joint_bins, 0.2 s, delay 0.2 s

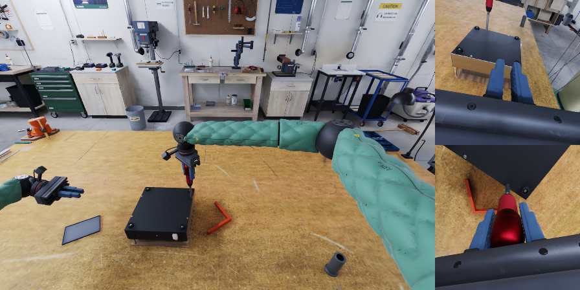R joints 86 14 -96 89 -95 83 -60, 774 134 1027, 0 0 -100, 71 71 0, 35. L joints 37 73 -54 79 -19 84 -108, 679 567 1008, 0 -99 -17, -100 0 0, 11. Torso joints 802. Camera 154 8 1582, 84 0 -54, 1 -100 0

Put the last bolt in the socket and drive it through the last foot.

128 129 128 129 128 128 128 57 128 128 128 128 128 128 128 27 128
